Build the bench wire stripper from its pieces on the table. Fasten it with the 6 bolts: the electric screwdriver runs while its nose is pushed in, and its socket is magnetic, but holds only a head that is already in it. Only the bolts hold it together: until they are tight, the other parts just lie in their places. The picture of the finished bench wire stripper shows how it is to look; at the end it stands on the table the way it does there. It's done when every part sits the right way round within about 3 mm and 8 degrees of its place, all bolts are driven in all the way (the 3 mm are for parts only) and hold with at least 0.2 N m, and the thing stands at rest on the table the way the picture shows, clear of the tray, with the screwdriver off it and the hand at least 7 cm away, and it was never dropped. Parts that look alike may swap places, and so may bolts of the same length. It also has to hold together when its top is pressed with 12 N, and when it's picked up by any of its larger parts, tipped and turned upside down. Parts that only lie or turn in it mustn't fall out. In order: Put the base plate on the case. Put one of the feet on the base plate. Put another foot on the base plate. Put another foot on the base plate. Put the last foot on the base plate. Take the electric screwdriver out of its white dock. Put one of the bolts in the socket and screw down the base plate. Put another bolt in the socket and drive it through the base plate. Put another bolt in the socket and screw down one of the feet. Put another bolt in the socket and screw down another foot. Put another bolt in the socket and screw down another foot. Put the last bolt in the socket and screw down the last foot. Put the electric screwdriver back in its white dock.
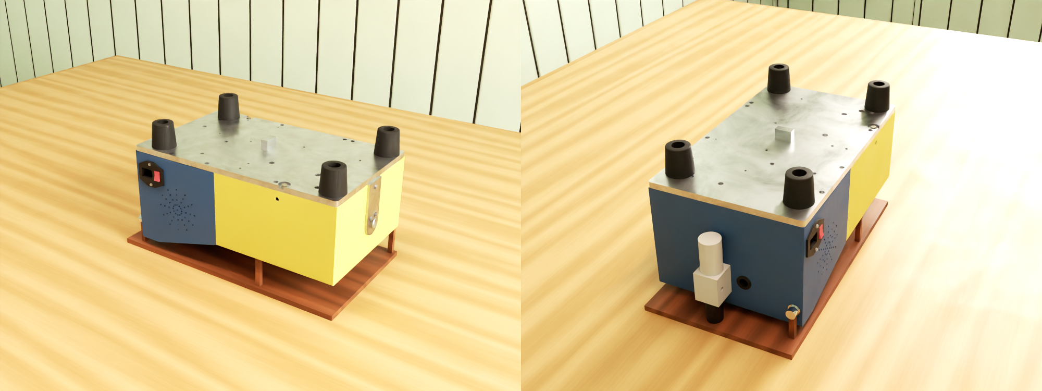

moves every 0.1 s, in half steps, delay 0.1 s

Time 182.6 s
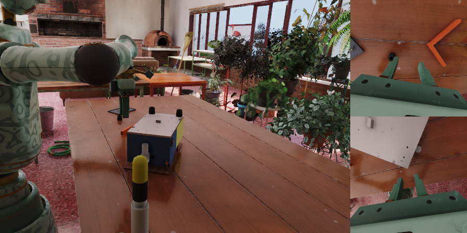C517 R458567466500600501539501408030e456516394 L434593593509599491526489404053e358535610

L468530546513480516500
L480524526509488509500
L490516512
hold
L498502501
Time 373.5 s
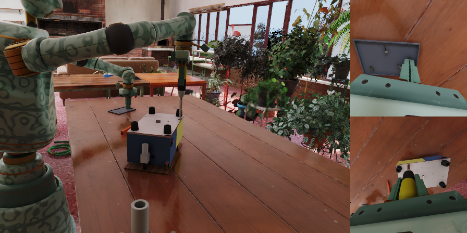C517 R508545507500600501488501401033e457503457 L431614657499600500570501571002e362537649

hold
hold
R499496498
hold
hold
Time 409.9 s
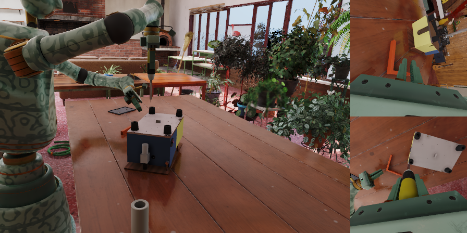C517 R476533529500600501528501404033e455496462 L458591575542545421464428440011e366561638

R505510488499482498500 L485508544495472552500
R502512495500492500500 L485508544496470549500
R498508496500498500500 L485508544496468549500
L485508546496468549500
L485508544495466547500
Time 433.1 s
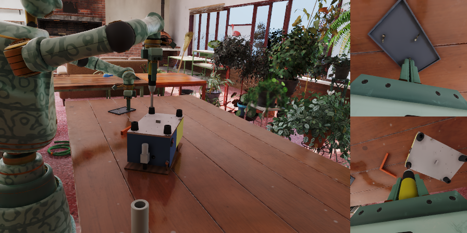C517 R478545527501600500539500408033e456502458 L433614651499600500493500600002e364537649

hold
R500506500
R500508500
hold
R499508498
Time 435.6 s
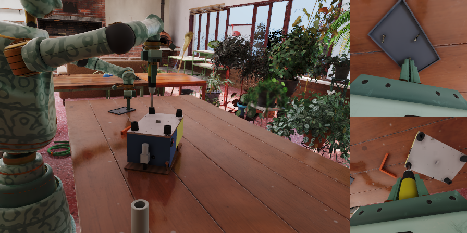C517 R477546527501600501539500408033e457503458 L433614651499600500493500600002e364537649

hold
hold
hold
R499510498
hold
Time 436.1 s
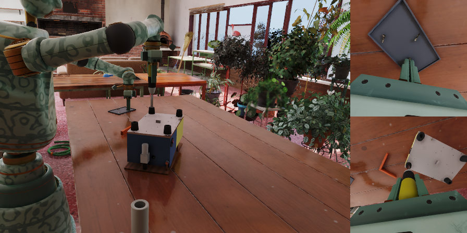C517 R477547527501600501539500408033e457503458 L433614651499600500493500600002e364537649

hold
R500510500
hold
hold
R499510498
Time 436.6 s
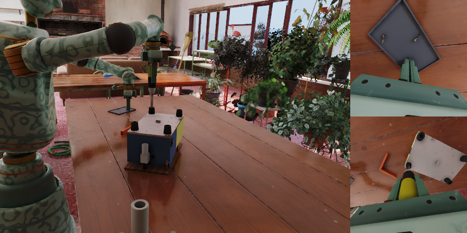C517 R477547527501600501539500408033e457503458 L432614651499600500493500600002e364537649

hold
hold
R500510500
hold
hold
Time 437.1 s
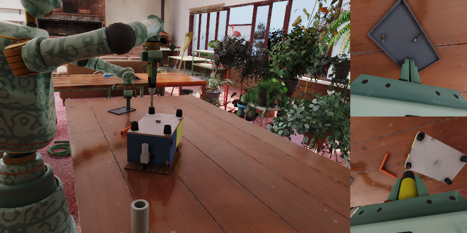C517 R477547527501600501539500408033e457503458 L432614651499600500493500600002e364537649

hold
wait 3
Re494478497
hold
hold
hold
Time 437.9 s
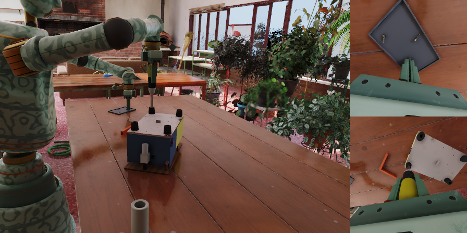C517 R477547527501600501539500408033e456500457 L432614651499600500493500600002e364537649

hold
hold
hold
hold
hold
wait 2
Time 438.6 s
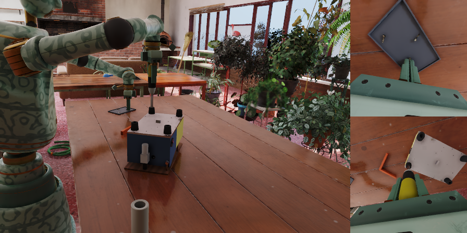C517 R477547527501600500539500408033e456500458 L432614651499600500493500600002e364537649

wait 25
L500498500
R499506498 L500492500
R499500498 L502482499500502500500
R499488498 L502472495497508499500
R499478498 L504466487496516497500
R498466501 L506470477493526495500
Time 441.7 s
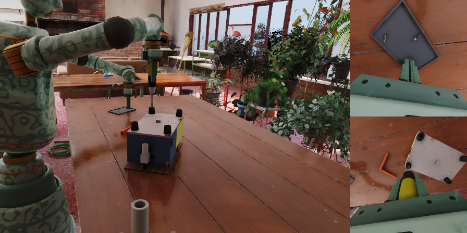C517 R477546527501600501539500408033e455499458 L433610650499600499495501600002e363536649

R496456502500498500500 L509474469489538492500
R493460508500490500500 L511482460486548489500
R492470515500480500500 L515490454486552487500
R487480527500468500500 L515494451487554484500
R483486536500456500500 L514492452487556484500
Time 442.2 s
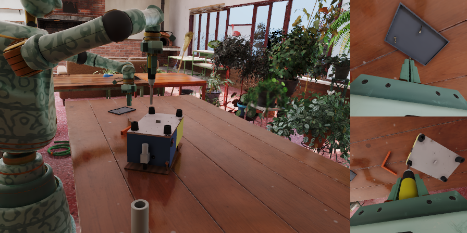C517 R477538528500600500546500411033e454494460 L436605642505599489531509595002e362534650

R478492545500448500500 L515490454488556481500
R477496548500444500500 L515490454490554480500
R476498549500442500500 L515492454491552478500
R476498549502440499500 L515492454490552476500
R475500547503442501500 L515490454492552475500
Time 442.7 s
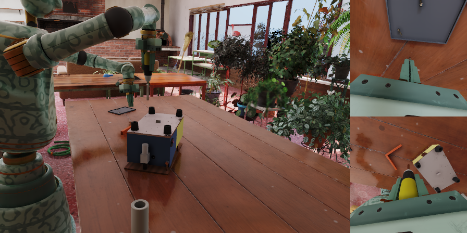C517 R471536540500600500581500441033e453491470 L440603630513596475574508567002e362536650

R478504545501448502500 L515490454493552474500
R483512536500458500500 L514492452492552472500
R487520527500468500500 L515490454493550470500
R491522514500480500500 L515490454495550469500
R496520505 L515490454497548468500
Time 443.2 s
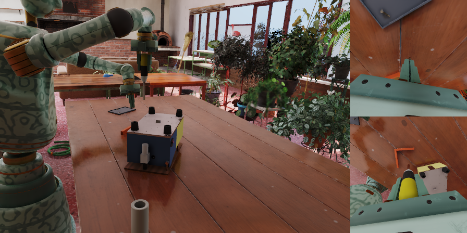C517 R466539551499600501598501480033e452492479 L444601618520590461596490526002e362538649

R498514501 L516490453496548466500
L514490452496546466500
R499500498502500499500 L515488454497546463500
L513488455498544461500
L515488454499542460500
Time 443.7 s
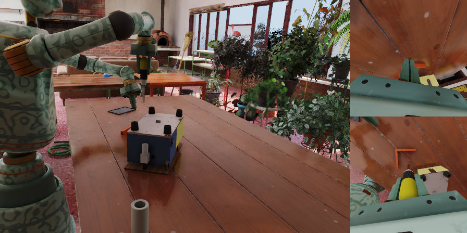C517 R466543551499600501599501484033e453494480 L448598606527581448591460485002e363542648

L515490454501542459500
R498496501 L515490454500542457500
L512490453500540457500
L513488455502538456500
L515488454503536453500
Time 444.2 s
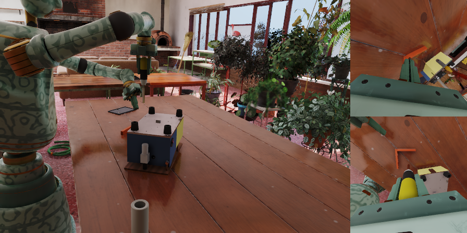C517 R466543551499600501599501484033e453494480 L452595594533570437558432455002e364547645

L515488454503536453500
L515490454505534453500
L515488454504532451500
L513488455504530451500
L513488455506530450500
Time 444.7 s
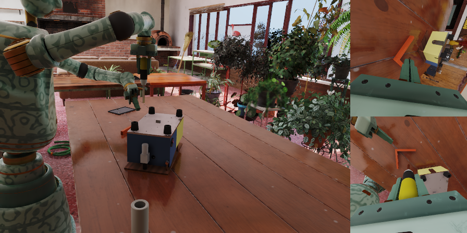C517 R466543551499600501599501484033e453494480 L456593582539557427508419441002e366554642

L514488457506528447500
L513488455506526447500
L514488457506524447500
L513488455506524447500
L513490455508522446500
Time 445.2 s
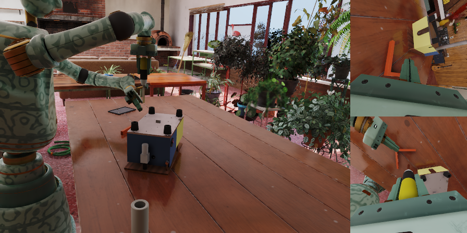C517 R466543551499600501599501484033e453494480 L460590570542542420457431441002e368561636

L513488455507518444500
L513486455507518444500
L512488458509516444500
L513488460507514444500
L512488462507510449500
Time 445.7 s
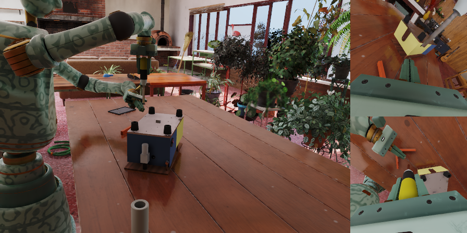C517 R466543551499600501599501484033e453494480 L464587559545527415421467448002e370569628

L509490466507508456500
L505492475506506468500
L502494483503504480500
L501496493502502490500
hold
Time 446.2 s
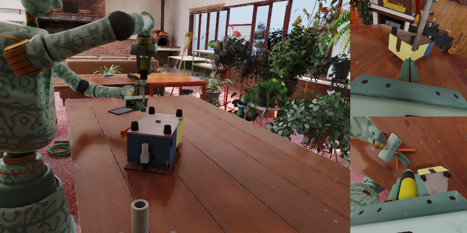C517 R466543551499600501599501484033e453494480 L466585551546515412412499453002e372575621

hold
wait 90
R499498498
R499506498
R500514500
R500518500
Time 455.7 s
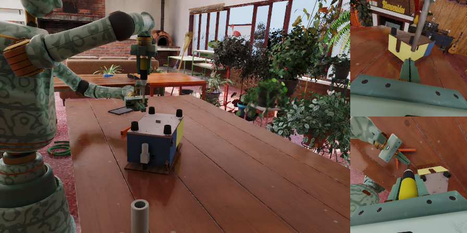C517 R466544551499600501599501484033e453495479 L466585551546515412411500454002e372575621

R502516499
R502510499
R499504498
R497502499
R497502499
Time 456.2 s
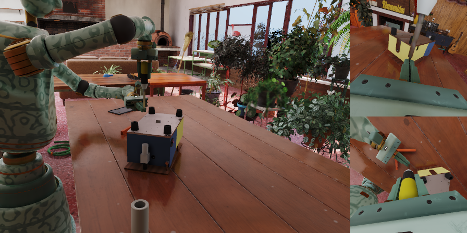C517 R467547551499600501599501484033e454496479 L466585551546515412411500454002e372575621

hold
hold
R498498501500506500500
R498500501500512500500
R498500501500514500500
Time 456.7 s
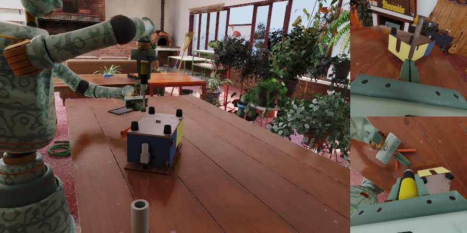C517 R467548551499600501598501482033e454497479 L466585551546515412411500454002e372575621

R497498499500514500500
R497498499500514500500
R496498497500514500500
R496498497500514500500
R498498496500514500500
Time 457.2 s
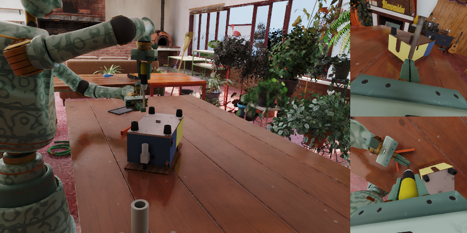C517 R466548551500600501595501470033e454497479 L466585551546515412411500454002e372575621

R501498497498516501500
R502498499498522501500
R500498500498546501500
R497498499500572500500
R496498500500586500500
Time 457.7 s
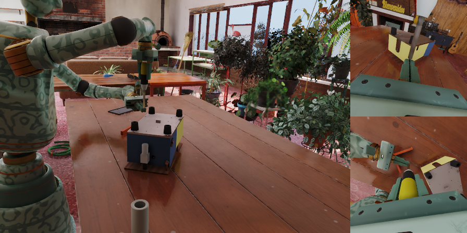C517 R467548551499600501586502449033e454498479 L466585551546515412411500454002e372575620

R497498499498588501500
R497498499498588501500
R497498499498588501500
R499498498498588501500
R499498498498590501500
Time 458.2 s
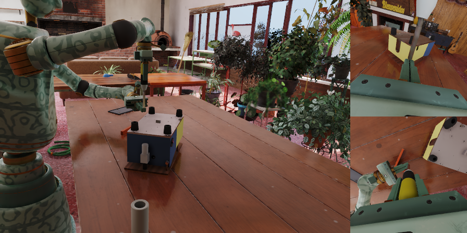C517 R467548551500600501524501403033e455500479 L466585551546515412411500454001e372575621

R497498499500590500500e504518500
R497498499500588500500
R497498499498588501500
R497498499498580501500
R497498499500550500500
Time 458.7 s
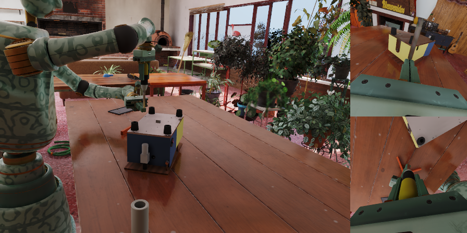C517 R467548551500600500446500416033e456504480 L466585551546515412411500454000e372575621

hold
hold
hold
hold
hold
R497498499
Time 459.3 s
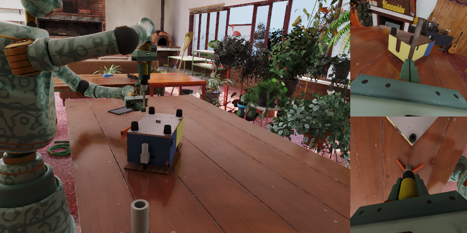C517 R467548551500600500429500429033e456505480 L466585551546515412411500454001e372575621

hold
hold
R497496499
hold
hold
R497496499
hold
hold
hold
hold
hold
hold
R497494499
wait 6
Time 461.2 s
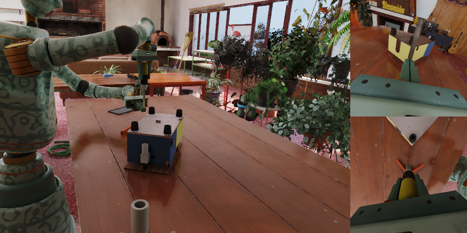C517 R467548551500600500429501429033e456504480 L466585551546515412411500454001e372575621

L499500498500498500514
L499500498500498500510
hold
hold
hold
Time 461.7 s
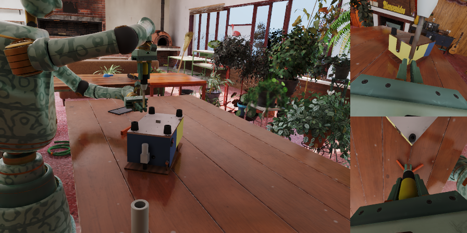C517 R467548551500600500429500429033e456504480 L466585551547515413412500453011e372575620

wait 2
R500494500
R498490501
R497484499
R497476499
R499474498
R499478498
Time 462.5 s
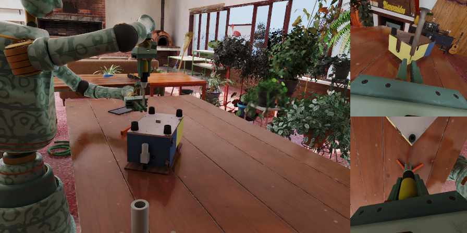C517 R466545551500600500429500429033e456503480 L466585551547515413412500453011e372575621

R499486498
hold
hold
hold
hold
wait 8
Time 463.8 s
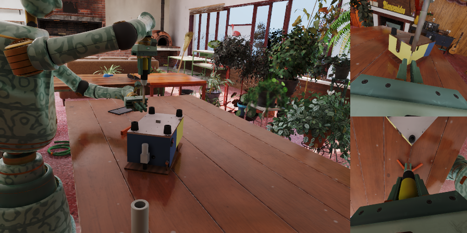C517 R467543551500600500429500429033e455501481 L466585551547515413412500453011e372575621

hold
hold
hold
hold
hold
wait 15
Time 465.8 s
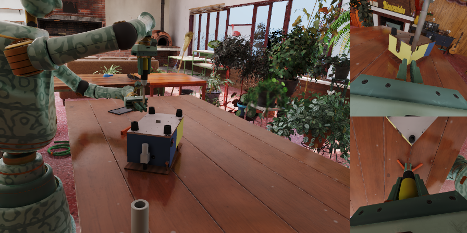C517 R467543551500600500429500429033e455501481 L466585551546515413412500453011e372575621

hold
hold
hold
hold
hold
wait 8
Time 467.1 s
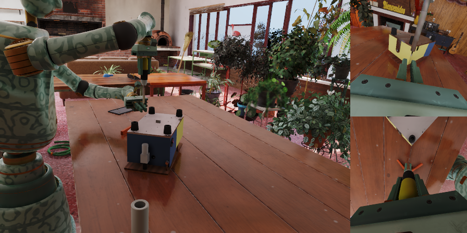C517 R467543551500600500429500429033e455501481 L466585551546515413412500453011e372575621

hold
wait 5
R499494498 L498500501
R501490493502498499500 L497502506
R504482482502494499500 L491504514502500504505
R510470463500486500500 L483506529506500508500
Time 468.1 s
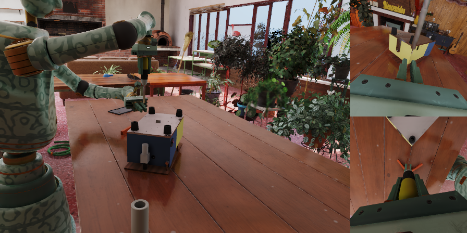C517 R467542550500600501430501428033e455501480 L466586552546515413412500453012e371575621

R515460447498480501500 L475510547512500514497
R520450431500472500500 L465516568516498523500
R524446420500468500500 L458518580520496530500
R527446414500466500500 L454516589525492535500
R529452413499464498500 L451518593528492537500
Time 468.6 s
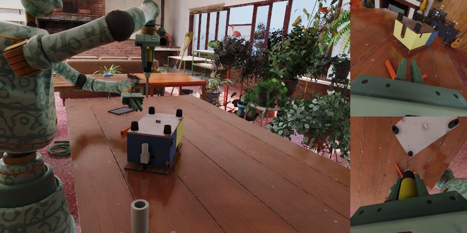C517 R472531534500600501448501415033e454494467 L458589568544535417414489450013e366568632

R529458408499462498500 L450520596528490537500
R530466406500462500500 L452524595528490537500
R531472403498462501500 L451524597529488534500
R533480402498462501500 L451520597531486534500
R533486402499460498500 L450518598531484534500
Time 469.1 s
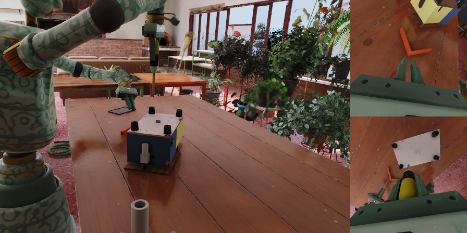C517 R481522510500600501480501402033e449488449 L446595593535567434426478437013e357553646

R532492400500460500500 L451518597531484534500
R532502400500460500500 L452518599530484532500
R533512402499460498500 L450518600532482531500
R533522407499462498500 L449518601534482530500
R530528410500464500500 L450516598534480527500
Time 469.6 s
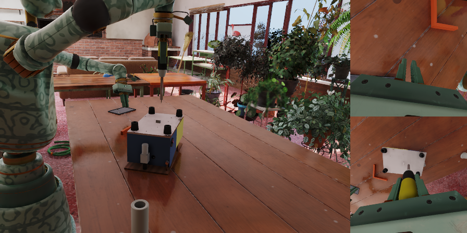C517 R490523484501600501516501401033e443488433 L433600618521589460443478421013e351542652

R527536421498468501500 L450514598534480527500
R521538435497474499500 L450512598535480525500
R514534457499484498500 L455516591533480521500
R508526476500490500500 L460522579530482518500
R502516490500496500500 L469528557523488513500
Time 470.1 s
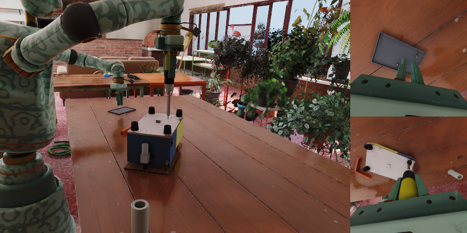C517 R496533468501600501538501408033e440494423 L420604643506599491463493408013e347535654

R498508496 L479528538515494508500
L490524519507496505500
L497518506
L500512500
L500504500
